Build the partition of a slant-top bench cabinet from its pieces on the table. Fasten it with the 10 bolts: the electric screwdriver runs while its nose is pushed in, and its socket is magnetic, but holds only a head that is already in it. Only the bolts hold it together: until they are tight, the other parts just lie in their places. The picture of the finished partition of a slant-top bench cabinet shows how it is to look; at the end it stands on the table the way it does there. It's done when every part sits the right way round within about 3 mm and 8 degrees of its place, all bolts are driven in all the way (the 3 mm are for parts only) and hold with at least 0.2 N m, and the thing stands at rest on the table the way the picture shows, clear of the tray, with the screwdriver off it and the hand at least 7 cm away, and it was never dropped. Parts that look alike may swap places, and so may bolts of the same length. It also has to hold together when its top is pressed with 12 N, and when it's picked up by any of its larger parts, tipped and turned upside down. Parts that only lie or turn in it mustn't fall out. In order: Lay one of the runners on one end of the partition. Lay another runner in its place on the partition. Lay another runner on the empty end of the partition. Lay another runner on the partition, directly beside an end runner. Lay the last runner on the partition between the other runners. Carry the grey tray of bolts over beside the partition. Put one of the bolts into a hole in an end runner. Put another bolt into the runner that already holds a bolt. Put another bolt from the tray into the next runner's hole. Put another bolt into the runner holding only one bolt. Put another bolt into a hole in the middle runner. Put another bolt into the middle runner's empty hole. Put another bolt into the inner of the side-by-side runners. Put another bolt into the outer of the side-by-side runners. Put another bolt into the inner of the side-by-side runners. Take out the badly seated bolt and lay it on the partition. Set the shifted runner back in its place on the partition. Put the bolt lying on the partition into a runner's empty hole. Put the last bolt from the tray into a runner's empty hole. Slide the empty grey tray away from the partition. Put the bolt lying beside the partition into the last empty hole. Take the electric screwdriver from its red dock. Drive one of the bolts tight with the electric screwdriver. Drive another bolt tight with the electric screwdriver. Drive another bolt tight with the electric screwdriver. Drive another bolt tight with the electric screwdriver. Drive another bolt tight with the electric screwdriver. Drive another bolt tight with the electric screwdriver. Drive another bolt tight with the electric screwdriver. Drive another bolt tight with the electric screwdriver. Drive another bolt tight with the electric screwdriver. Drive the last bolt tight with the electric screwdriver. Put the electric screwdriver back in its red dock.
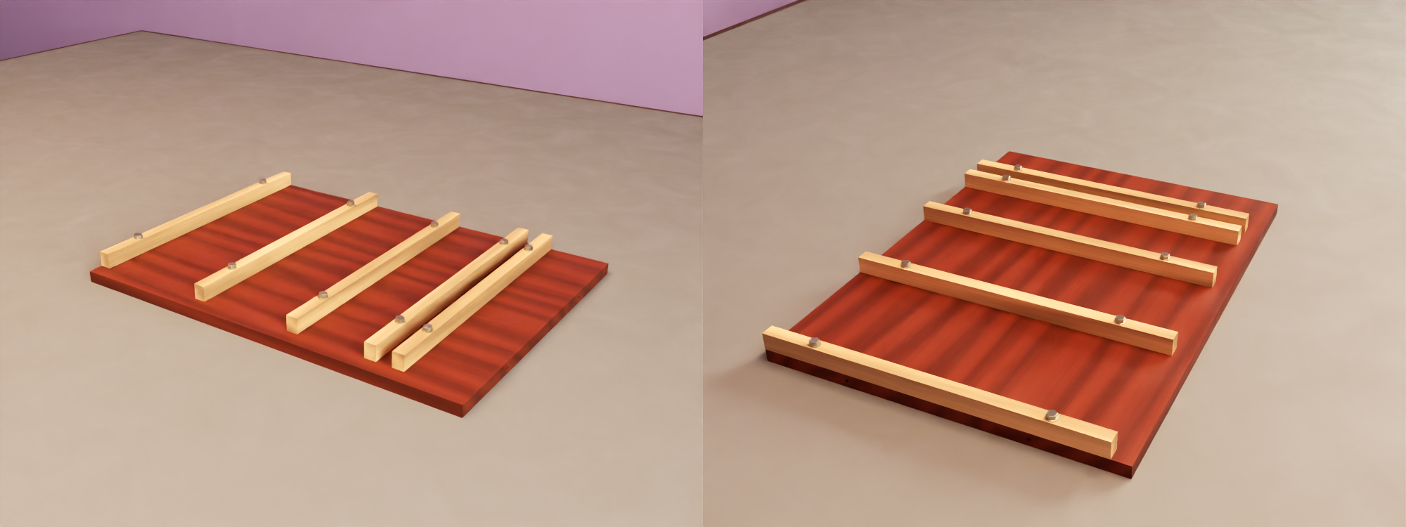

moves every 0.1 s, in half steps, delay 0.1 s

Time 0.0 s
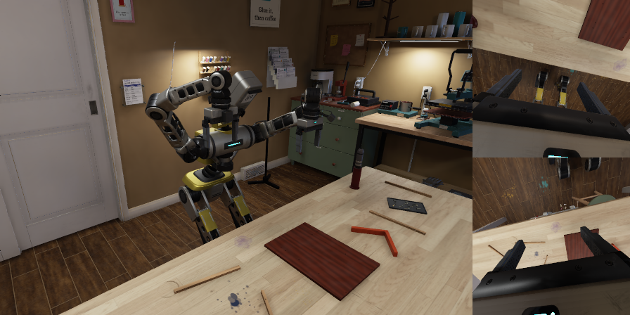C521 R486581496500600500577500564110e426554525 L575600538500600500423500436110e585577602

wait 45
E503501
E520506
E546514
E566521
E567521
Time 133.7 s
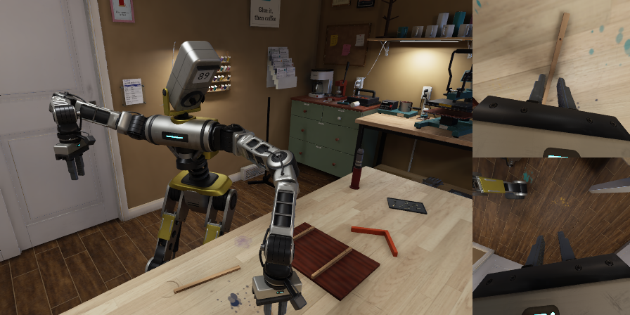C521 R362607482500600500489500401027e326556544 L524665387500600500402500480024e534587455

L500512503
L500506503
hold
hold
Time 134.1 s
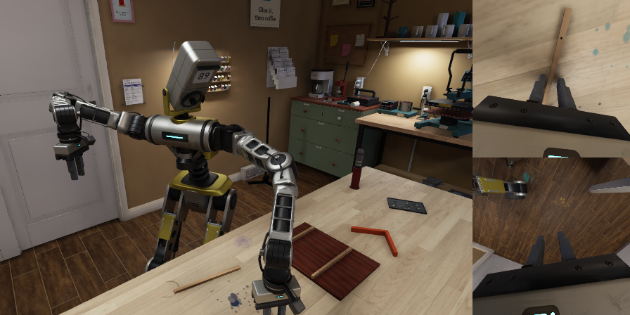C521 R362607482500600500489500401027e326556544 L524667388500600500402499480024e535587455

L500500500500500500476
hold
hold
hold
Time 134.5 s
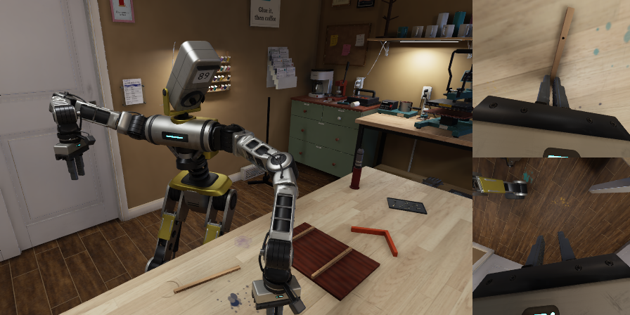C521 R362607482500600500489500401027e326556544 L524667388500600500402499480007e535587455

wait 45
L500492500
L500484500
L500472500
L503464503500498500500
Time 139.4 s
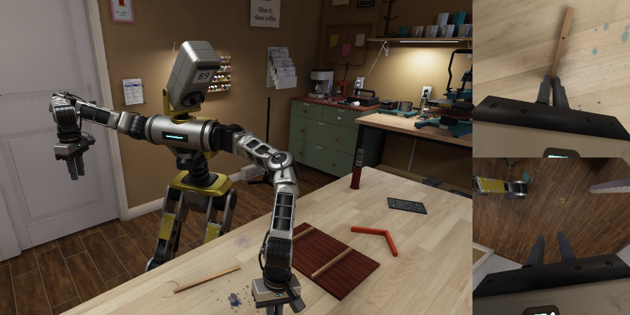C521 R362607482500600500489500401027e326556544 L524665388500600500402500480007e536586455

L515462510500488500500e521474513
Re500506500 L532466521500474500500
L550474531500456500500e545482534
L566482543503442500500
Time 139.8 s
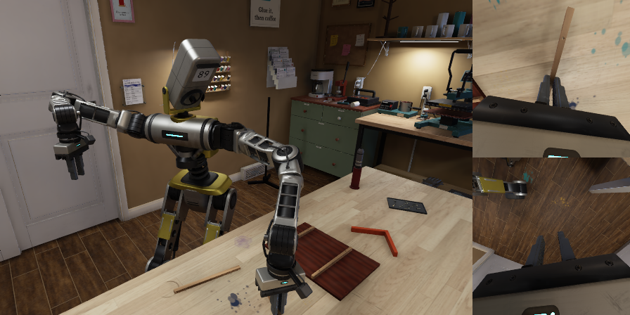C521 R362607482500600500489500401027e326555544 L527658390500600499405499470007e540582458

L576486546501432501500
L585496549500428500500
L586498547500426500500
L586498547501426499500
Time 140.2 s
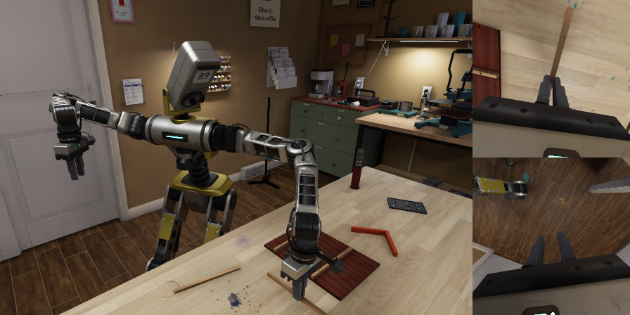C521 R362607482500600500489500401027e326556544 L544655400500600499430499429007e552581469

L585494549501426499500
L585494549500426500500
L584496550500426500500
L587496550500426500500
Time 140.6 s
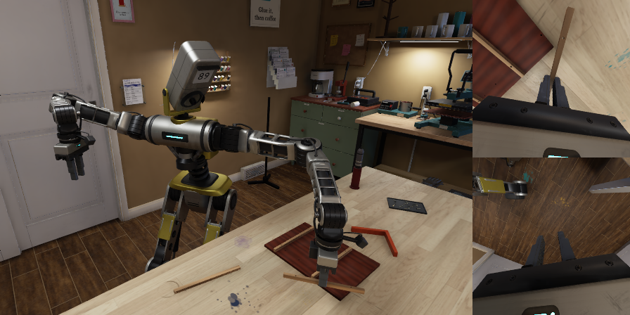C521 R362607482500600500489500401027e326556544 L562654411500600500479500402007e561583481

L587496553501426499500
L584496553501428499500e520518544
L575502548501436499500
L563506537500444500500
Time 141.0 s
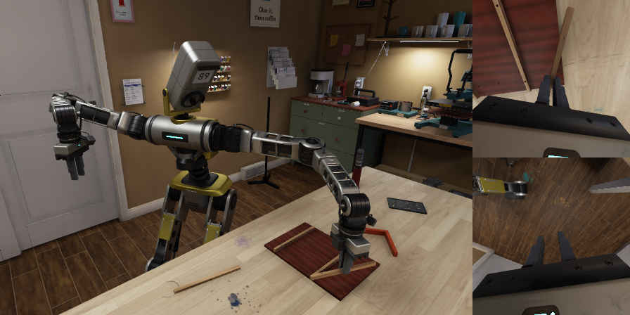C521 R362607482500600500489500401027e326556544 L581653422500600500534500406007e566586491

L544514526500460500500
L525520514500478500500
L512518505501490499500
L503512500
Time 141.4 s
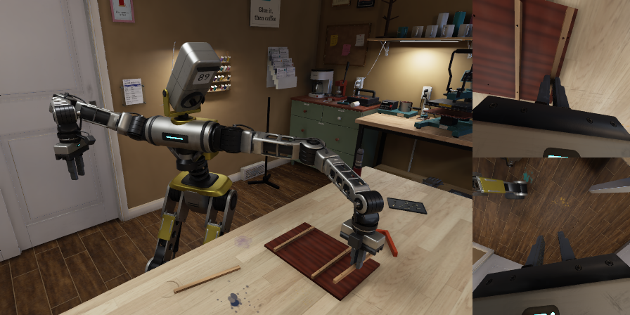C521 R362607482500600500489500401027e326557544 L591656428500600500562500421007e567587494

L499506499
hold
hold
hold
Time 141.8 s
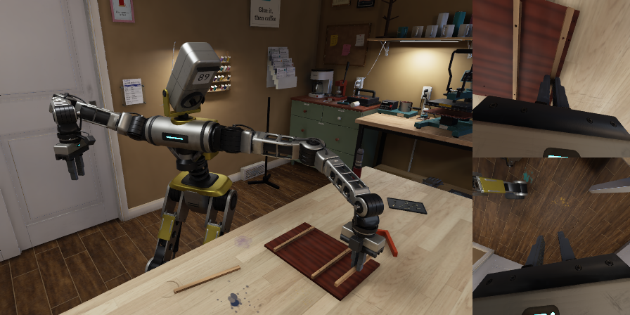C521 R362607482500600500489500401027e326557544 L591658428500600501563500422007e567587494

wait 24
L501500499
L503502497
L504506496
L508510491499500499500
L511514488
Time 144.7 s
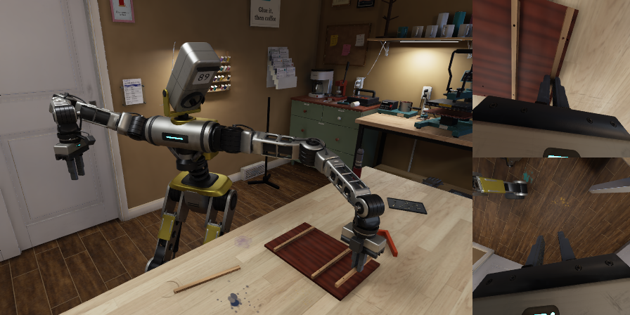C521 R362607482500600500489500401027e326557544 L592658428500600501563501422007e567587492

L511516488
L508518491501500499500
L505518494
L503516497
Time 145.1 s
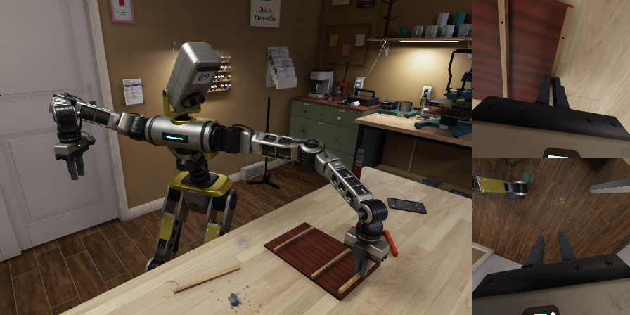C521 R362607482500600500489500401027e326557544 L594662425501600501563500422007e564586486

L501514499
L501512499
L500508500
L501506501
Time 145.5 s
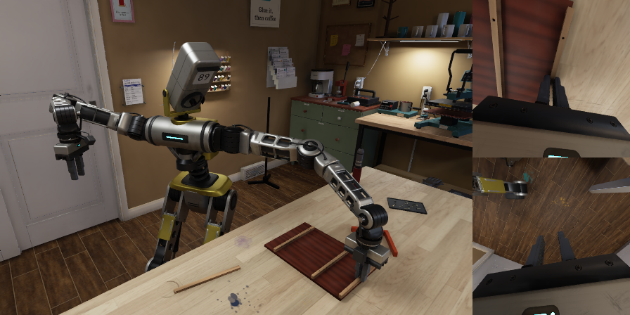C521 R362607482500600500489500401027e326557544 L594665425501600501563500422007e563586485

L501506501
L501506501
hold
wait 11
L501506501500500500514
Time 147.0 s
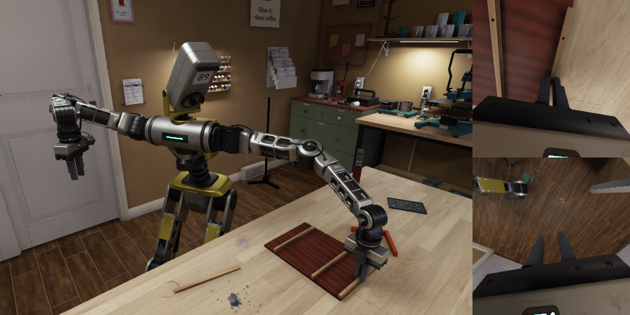C521 R362607482500600500489500401027e326557544 L594665425501600501562500422007e563586485

L501506501500500500508
hold
hold
hold
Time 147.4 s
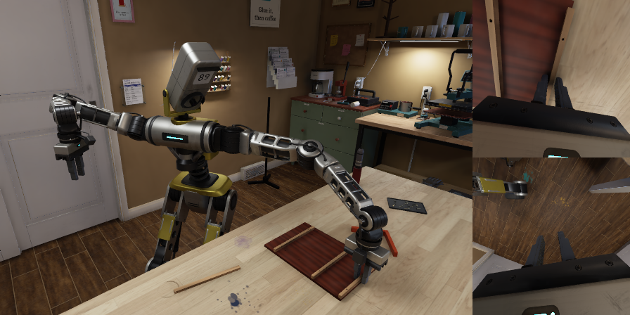C521 R362607482500600500489500401027e326557544 L594666425501600501562500422015e563587485

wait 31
L500498500
L500492500
L500482500
L496468499
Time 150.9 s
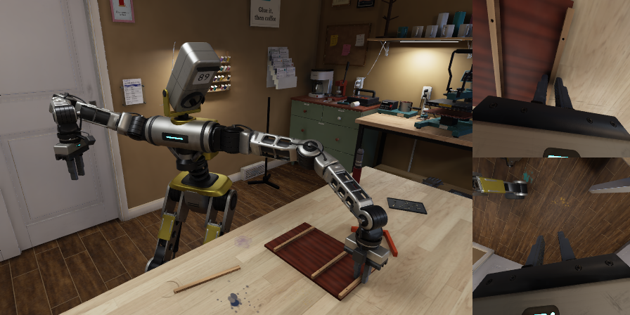C521 R362607482500600500489500401027e326557544 L594665425501600501562500422015e563586485

L487458502
L469454505
L449454506
L430456507
